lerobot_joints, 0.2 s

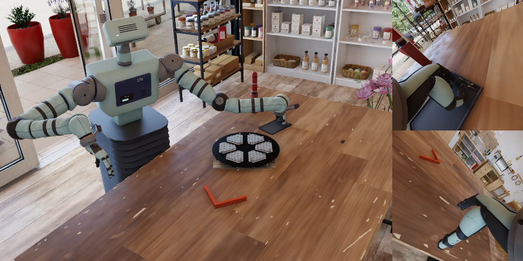R joints 19 81 -3 130 86 -81 62, 454 -319 149, 1 0 -100, 98 17 1, 81, tips 13 -11 103, 18 87 105, 3 89 105. L joints 60 27 70 47 -34 -110 147, 455 652 1, 13 23 -96, 93 -38 4, 4, tips 15 -27 91, 15 -52 92, 5 -37 62. Torso joints 184. Base. Camera 1752 -718 1007, -74 47 -48, 57 82 -7
{"right_j1.pos": 18.9, "right_j2.pos": 81.2, "right_j3.pos": -3.0, "right_j4.pos": 130.0, "right_j5.pos": 85.8, "right_j6.pos": -81.0, "right_j7.pos": 61.8, "right_grip.pos": 100, "right_thumb_x.pos": 13.0, "right_thumb_y.pos": -10.5, "right_thumb_z.pos": 103.0, "right_index_x.pos": 17.6, "right_index_y.pos": 87.4, "right_index_z.pos": 104.8, "right_middle_x.pos": 3.1, "right_middle_y.pos": 89.1, "right_middle_z.pos": 105.3, "left_j1.pos": 60.4, "left_j2.pos": 27.1, "left_j3.pos": 69.9, "left_j4.pos": 46.6, "left_j5.pos": -34.0, "left_j6.pos": -110.2, "left_j7.pos": 147.0, "left_grip.pos": 5, "left_thumb_x.pos": 14.7, "left_thumb_y.pos": -27.4, "left_thumb_z.pos": 90.7, "left_index_x.pos": 14.9, "left_index_y.pos": -51.5, "left_index_z.pos": 91.6, "left_middle_x.pos": 5.5, "left_middle_y.pos": -36.8, "left_middle_z.pos": 62.0, "t1.pos": 183.7, "forward.pos": 0.0, "left.pos": 0.0, "turn_left.pos": 0.0}

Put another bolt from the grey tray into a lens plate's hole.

{"right_j1.pos": 19.1, "right_j2.pos": 81.1, "right_j3.pos": -3.1, "right_j4.pos": 130.0, "right_j5.pos": 85.8, "right_j6.pos": -81.0, "right_j7.pos": 61.9, "right_grip.pos": 100, "right_thumb_x.pos": 13.2, "right_thumb_y.pos": -10.6, "right_thumb_z.pos": 103.0, "right_index_x.pos": 17.6, "right_index_y.pos": 88.8, "right_index_z.pos": 104.0, "right_middle_x.pos": 3.1, "right_middle_y.pos": 89.3, "right_middle_z.pos": 105.2, "left_j1.pos": 60.4, "left_j2.pos": 27.2, "left_j3.pos": 69.9, "left_j4.pos": 46.2, "left_j5.pos": -34.0, "left_j6.pos": -110.0, "left_j7.pos": 147.1, "left_grip.pos": 0, "left_thumb_x.pos": 14.4, "left_thumb_y.pos": -31.1, "left_thumb_z.pos": 89.6, "left_index_x.pos": 15.0, "left_index_y.pos": -48.5, "left_index_z.pos": 90.5, "left_middle_x.pos": 5.5, "left_middle_y.pos": -36.7, "left_middle_z.pos": 61.0, "t1.pos": 183.6, "forward.pos": 0.0, "left.pos": 0.1, "turn_left.pos": 0.0}
